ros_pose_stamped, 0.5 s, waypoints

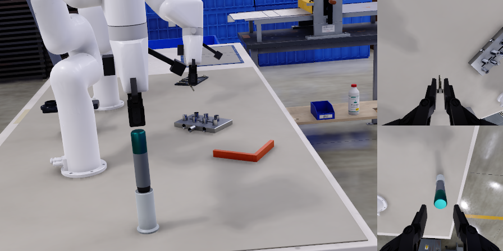R 252 -718 265, 0 0 -100, 9 -100 0, 50. L 392 215 112, -8 -26 -96, 4 -97 26, 14. Camera 347 -1870 588, 1 95 -30, 100 -3 -7
right_pose: {position: {x: 0.2521, y: -0.7180, z: 0.2655}, orientation: {x: -0.999, y: -0.045, z: 0.002, w: 0.001}}
right_gripper: {position: 0.0497}
left_pose: {position: {x: 0.3915, y: 0.2151, z: 0.1115}, orientation: {x: 0.990, y: 0.012, z: -0.042, w: 0.131}}
left_gripper: {position: 0.0135}

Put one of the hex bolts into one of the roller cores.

right_pose: {position: {x: 0.2520, y: -0.7181, z: 0.2654}, orientation: {x: -0.999, y: -0.045, z: 0.002, w: 0.001}}
left_pose: {position: {x: 0.4031, y: 0.0270, z: 0.1058}, orientation: {x: 0.959, y: 0.108, z: -0.252, w: 0.066}}
left_gripper: {position: 0.0003}
